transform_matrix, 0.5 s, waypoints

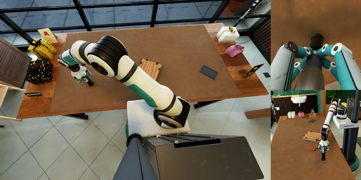R 434 553 124, 6 5 -100, -100 0 -6, 20, tips 0 -22 143, 17 -7 141, 10 12 140, -10 13 141, -18 -7 143. Base. Camera -1 185 836, 38 -4 -92, -10 -100 0
matrix: 0.000 -0.998 0.065 0.434 -0.999 0.003 0.051 0.553 -0.051 -0.065 -0.997 0.124; gripper: 0.020; thumb: 0.000 -0.022 0.143; index: 0.017 -0.007 0.141; middle: 0.010 0.012 0.140; ring: -0.010 0.013 0.141; little: -0.018 -0.007 0.143
base: 0.000 0.000 0.000

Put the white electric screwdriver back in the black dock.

matrix: 0.000 -0.998 0.066 0.434 -0.999 0.003 0.052 0.552 -0.052 -0.066 -0.996 0.113; gripper: 0.005; thumb: -0.001 -0.009 0.136; index: 0.003 -0.003 0.133; middle: 0.003 0.001 0.132; ring: -0.003 0.001 0.133; little: -0.002 -0.004 0.134
